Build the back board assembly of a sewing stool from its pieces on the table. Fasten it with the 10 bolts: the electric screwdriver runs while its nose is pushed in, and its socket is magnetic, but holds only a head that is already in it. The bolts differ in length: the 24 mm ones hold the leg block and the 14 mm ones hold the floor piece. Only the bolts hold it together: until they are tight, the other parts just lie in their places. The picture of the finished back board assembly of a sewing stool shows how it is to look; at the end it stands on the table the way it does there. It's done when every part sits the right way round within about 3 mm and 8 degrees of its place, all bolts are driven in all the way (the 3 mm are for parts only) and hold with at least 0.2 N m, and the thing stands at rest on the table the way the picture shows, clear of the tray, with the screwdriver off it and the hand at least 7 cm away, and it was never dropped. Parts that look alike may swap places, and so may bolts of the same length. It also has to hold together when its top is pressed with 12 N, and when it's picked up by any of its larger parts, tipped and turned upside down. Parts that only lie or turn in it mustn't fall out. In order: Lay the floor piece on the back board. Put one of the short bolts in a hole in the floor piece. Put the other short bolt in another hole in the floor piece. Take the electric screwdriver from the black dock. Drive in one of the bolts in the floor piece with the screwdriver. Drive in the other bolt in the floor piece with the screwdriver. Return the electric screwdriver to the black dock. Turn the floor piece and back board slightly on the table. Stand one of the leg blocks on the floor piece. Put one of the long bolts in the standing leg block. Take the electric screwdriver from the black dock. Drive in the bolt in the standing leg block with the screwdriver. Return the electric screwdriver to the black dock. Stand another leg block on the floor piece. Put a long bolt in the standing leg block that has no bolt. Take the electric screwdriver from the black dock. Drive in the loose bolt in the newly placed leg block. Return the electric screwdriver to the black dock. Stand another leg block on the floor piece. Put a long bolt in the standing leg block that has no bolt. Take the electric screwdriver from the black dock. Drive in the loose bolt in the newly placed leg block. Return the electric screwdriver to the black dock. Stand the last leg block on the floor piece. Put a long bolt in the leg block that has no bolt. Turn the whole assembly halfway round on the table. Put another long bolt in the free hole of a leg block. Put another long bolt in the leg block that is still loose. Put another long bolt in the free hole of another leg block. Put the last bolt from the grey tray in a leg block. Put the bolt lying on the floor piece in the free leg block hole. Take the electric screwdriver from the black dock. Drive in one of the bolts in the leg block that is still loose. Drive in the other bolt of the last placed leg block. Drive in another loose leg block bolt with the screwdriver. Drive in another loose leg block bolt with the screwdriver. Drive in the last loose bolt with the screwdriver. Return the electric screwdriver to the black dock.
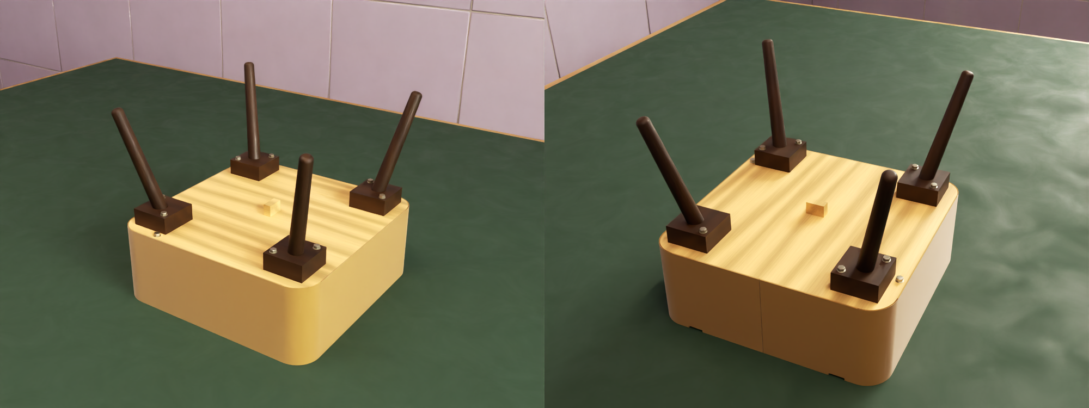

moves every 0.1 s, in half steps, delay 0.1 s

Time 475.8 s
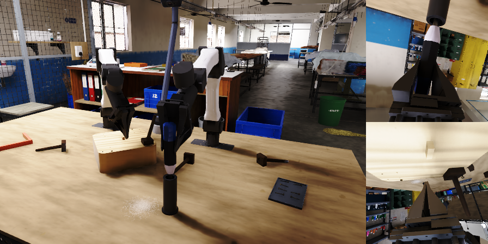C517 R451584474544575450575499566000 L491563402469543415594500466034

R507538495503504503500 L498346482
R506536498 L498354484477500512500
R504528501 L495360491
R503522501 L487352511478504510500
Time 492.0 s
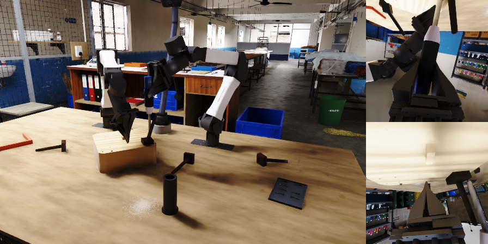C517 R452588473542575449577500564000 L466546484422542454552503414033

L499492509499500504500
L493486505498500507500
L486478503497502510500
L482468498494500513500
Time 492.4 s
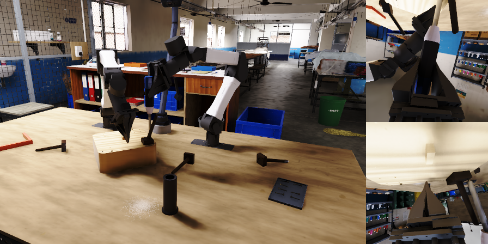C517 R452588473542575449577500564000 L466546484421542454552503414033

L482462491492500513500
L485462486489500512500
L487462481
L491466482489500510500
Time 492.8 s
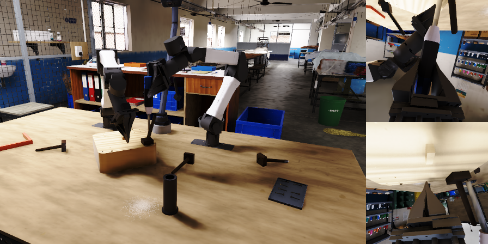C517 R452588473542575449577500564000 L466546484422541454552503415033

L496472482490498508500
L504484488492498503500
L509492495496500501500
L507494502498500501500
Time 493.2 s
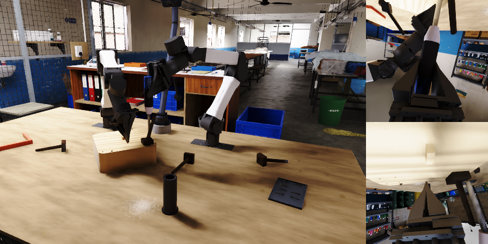C517 R452588473542575449577500564000 L466546483422542454552503415033

L503494508500500500500
L500492511499502503500
L496486508499502504500
L490478501496500508500
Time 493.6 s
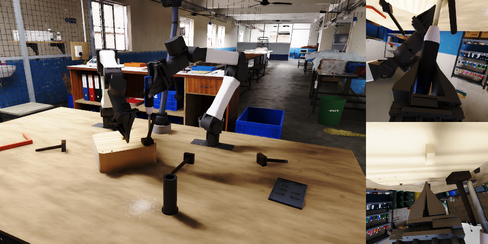C517 R452588473542575449577500564000 L466546484421541455551504414033

L488472496495500510500
L491472493493500509500
L494472489
L493472492494500508500
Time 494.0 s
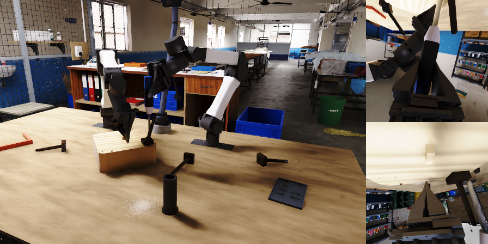C517 R452588473542575449577500564000 L466546484421541454552503414033

hold
hold
hold
hold
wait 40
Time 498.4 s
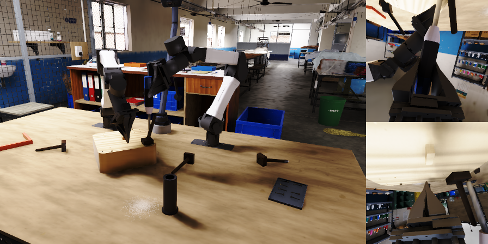C517 R452588473542575449577500564000 L466546484422542454552503414033

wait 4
L499490498497500503500
L510520505504500494500
L521550512511498483500
L533576520516498473500
L545602526523498464500
L558624532531498455500
L568644542536498445500
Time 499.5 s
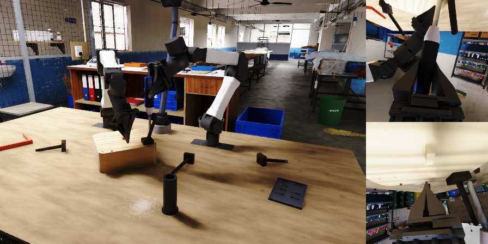C517 R452588473542575449577500564000 L467547484422542454552503414033

L581664548543498436500
L586670552546498431500
L587670554
hold
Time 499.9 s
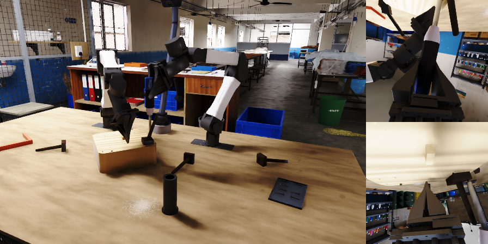C517 R452588473542575449577500564000 L467548484423544454552502415033

L590672555
hold
L590670555
hold
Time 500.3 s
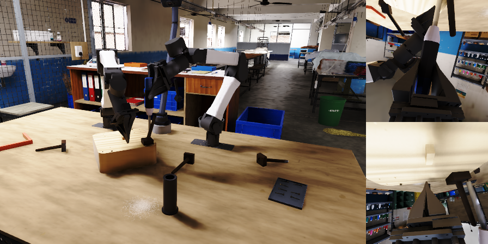C517 R452588473542575449577500564000 L467549484422544454552503415033

L590666557
L590668557
hold
hold
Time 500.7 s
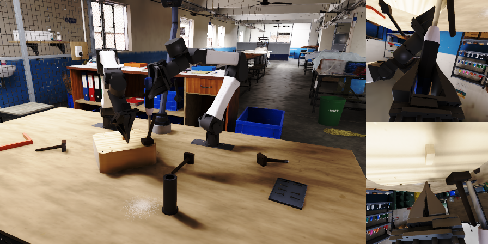C517 R452588473542575449577500564000 L467549484422543454552503415033

hold
L590668555
hold
hold
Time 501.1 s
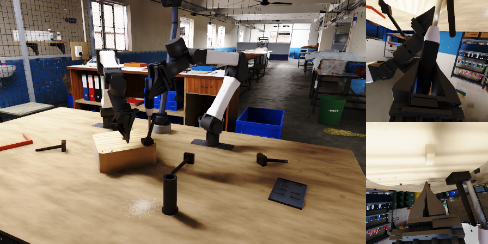C517 R452588473542575449577500564000 L467549484422544454552503415033

hold
hold
hold
hold
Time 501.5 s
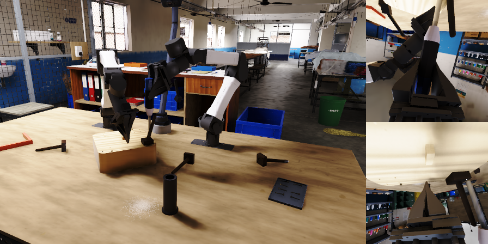C517 R452588473542575449577500564000 L467549484422544454552503415033

L590668557
hold
hold
hold
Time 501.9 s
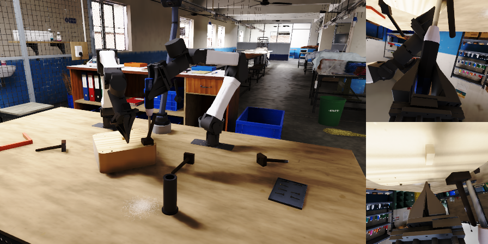C517 R452588473542575449577500564000 L467549484422543454552503414033

hold
hold
hold
L590668555
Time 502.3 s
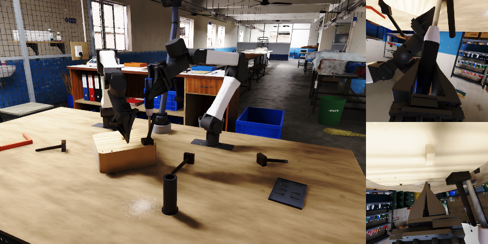C517 R452588473542575449577500564000 L467549484422543454552503415033

hold
hold
L590666557
hold
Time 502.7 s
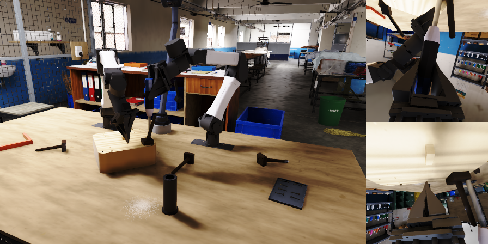C517 R452588473542575449577500564000 L467549484422543454552503414033

hold
hold
L590668555
hold
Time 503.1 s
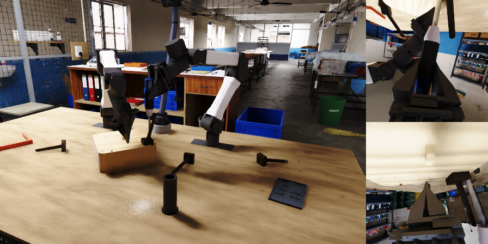C517 R452588473542575449577500564000 L467550484423544454552503415033

L590666557
hold
L590668557
hold
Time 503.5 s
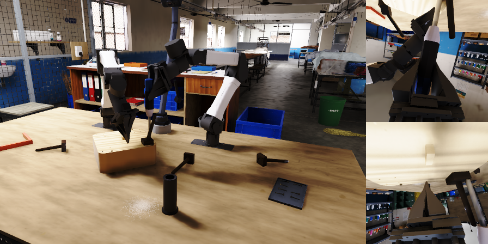C517 R452588473542575449577500564000 L467550484422543454552503415033

hold
hold
L590668557
hold
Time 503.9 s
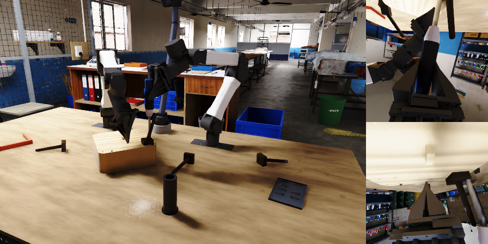C517 R452588473542575449577500564000 L467550484422543454552503415033

hold
hold
hold
L590668557
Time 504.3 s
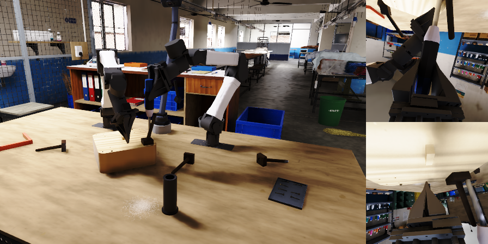C517 R452588473542575449577500564000 L467550484423543454552503415033

hold
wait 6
L585658555542502434500
L574642546536502441500
L563624539533502448500
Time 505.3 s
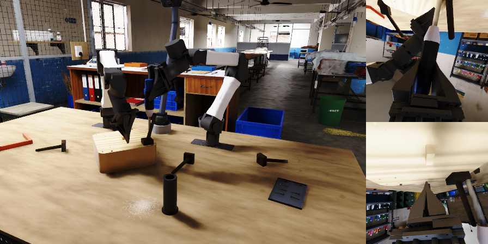C517 R452588473542575450577500564000 L467550484422543454552503415033

L552608533528500454500
L542592528525500462500
L535576521520500467500
L526560514516502473500
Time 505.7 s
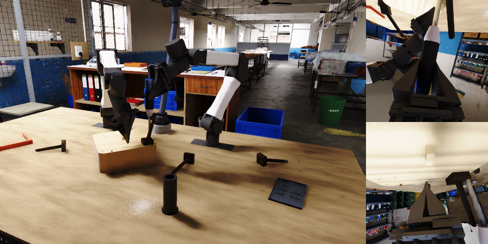C517 R452588473542575450577500564000 L467549484422542454552503415033

L517542511510502481500
L510524505507502489500
L503504501501500496500
L497482497497500503500
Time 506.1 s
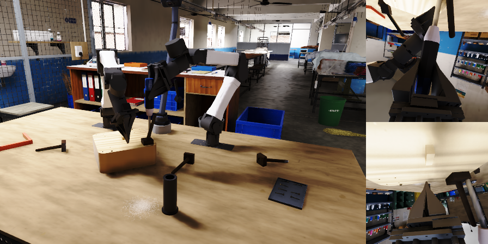C517 R452588473542575450577500564000 L466548484421541454552504415033

L491464493491500510500
L488454491490502514500
L490454491
hold
L489454493488502513500
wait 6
R500514500 L488452491
R500518500 L487448492486500515500
R499526503505502502500 L485446493
R496536508508502504500 L486444490
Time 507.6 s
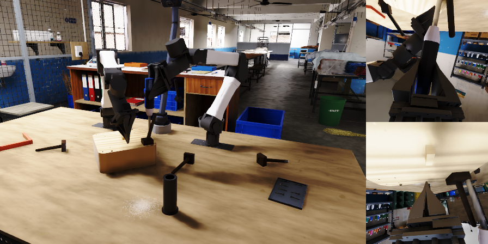C517 R452588473542575449577500564000 L466547484421541454552504415033

R493546517511502507500
R487556528516502509500 L486444490487502517500
R481568536523502511500 L486438490486502520500
R476578547529502515500 L481424490483502525500
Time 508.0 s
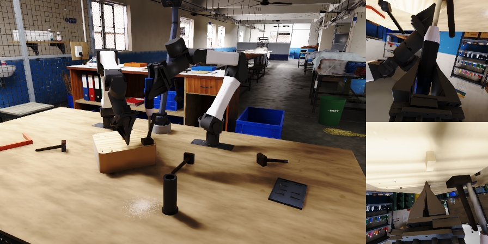C517 R452590473541576451577499564000 L466547484421541454552504415033

R475586555531502517500 L479410488480502528500
L477400489477502531500
L476390487476502534500
L476378485475502538500
R473586554 L474370488474502539500
L477366489
L479362488
L480370490477502536500
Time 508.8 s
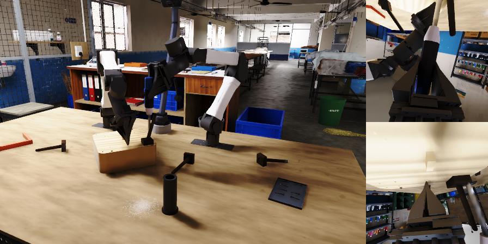C517 R452590473542576450577500564000 L466545483421539453552504415033

L484388491
L483402495
L485416495
L487426494
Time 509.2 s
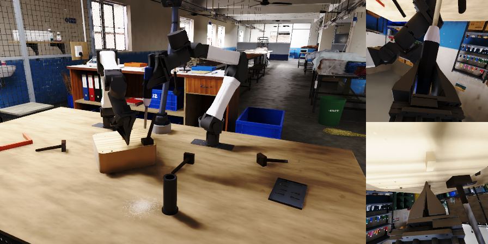C517 R452590473542576450577500564000 L465536483418533452552503414033

hold
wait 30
R472584552
R474564545526502514500 L491424499486500520500
R477538538520502510500 L492412501488498519500
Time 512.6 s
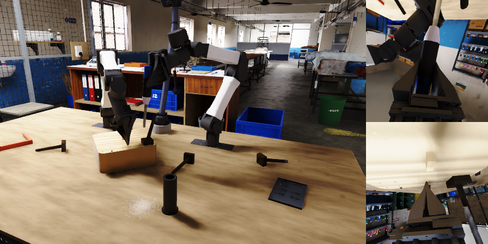C517 R451590473542576450577500564000 L465535483418532452552503414033

R481512530513500506500 L498388507488494521500
R485488522505500502500 L505368513488492521500
R483478523503500501500 L516348520488490521500
R483474523 L525340523490488520500
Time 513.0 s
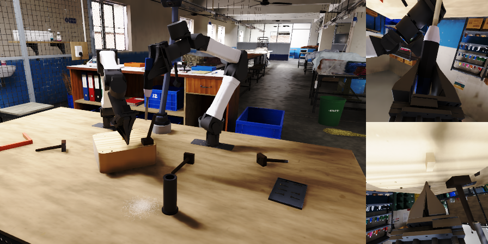C517 R451589474541576450577499564000 L467524486421534449555503417033

R486474520 L534348524491486522500
R490474514 L539364520492484520500
L539384497491480518500
L533398467491476516500
